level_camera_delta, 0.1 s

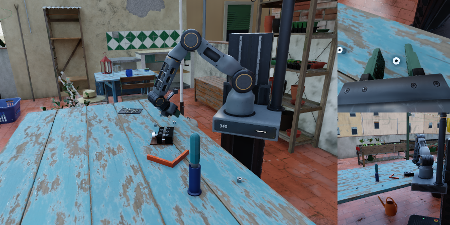R 21 452 1305, 51 64 58, 76 0 -66, 41. Base. Camera 1277, -1 32 95, 100 3 0

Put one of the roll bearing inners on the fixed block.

R500513501500500500487 B500500500
